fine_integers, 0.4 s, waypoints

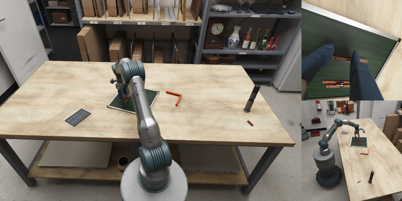R 677 237 50, 21 -7 -97, 93 -30 22, 45. Base. Camera -472 14 926, 77 2 -63, 3 -100 1
67731,23677,4989,23869,17416,2007,4451,0,0,0

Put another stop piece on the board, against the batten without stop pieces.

67739,23727,4554,23875,17431,2024,3773,1,3,1
